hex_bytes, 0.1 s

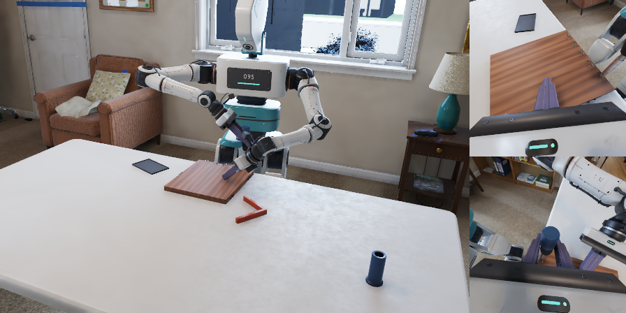R 84 616 1701, 72 67 -17, -22 0 -98, 32. L -14 729 1593, -58 69 43, 59 0 81, 0. Base. Camera 767, 1 37 93, 100 -3 0

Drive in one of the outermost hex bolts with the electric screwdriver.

7FA801809800800800DF27F07FB80D800800800FFF800800800
